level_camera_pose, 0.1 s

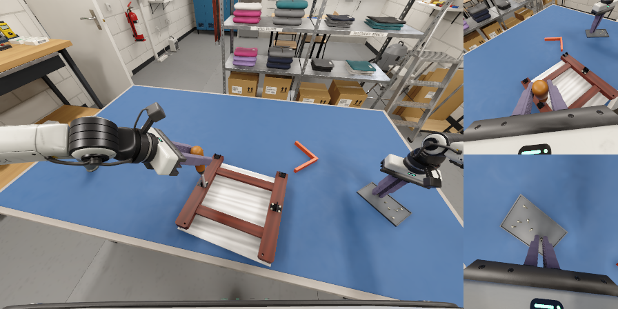R 559 569 308, 0 100 0, -85 0 53, 11. L -85 371 319, 54 70 46, 65 0 -76, 35. Base. Camera 585, 0 75 66, 100 0 0
R640642327500600500415500553011 L479593330554570546565500424035 B500500500

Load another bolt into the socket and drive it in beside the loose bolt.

R640641327501600501415500553011 L479593330554570546565500424000
